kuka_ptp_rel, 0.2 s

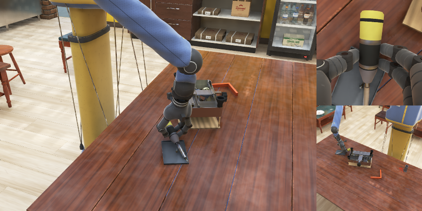R joints 72 65 -113 85 -57 13 67, 568 -560 54, -22 26 -94, 74 68 1, 31, tips 0 -27 177, 15 26 178, -15 26 178. Torso joints 927. Base. Camera 874 -1565 757, -30 82 -48, 94 35 1

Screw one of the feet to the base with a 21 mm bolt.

PTP_REL {A1 -1.26, A2 2.16, A3 0.87, A4 0.97, A5 3.66, A6 1.07, A7 -1.60}
GRIP(15.6)
